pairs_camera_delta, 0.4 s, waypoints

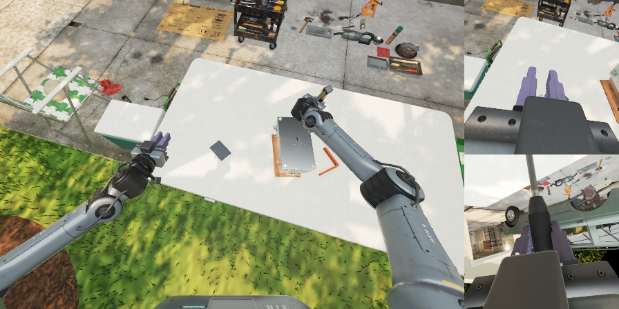R 391 -239 808, 61 -34 71, -69 -68 26, 30. L -247 -64 638, 17 -68 72, 98 17 -6, 18. Base. Head 0 69. Camera 1759, 0 -36 -93

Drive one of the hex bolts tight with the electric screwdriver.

R: position x=+0 y=+3 z=+5 rotation rx=-0.1 ry=+0.0 rz=-0.1 grip=-30 | L: position x=+0 y=+1 z=+0 rotation rx=-0.1 ry=+0.0 rz=+0.0 | head pan=-0.1 tilt=+0.0
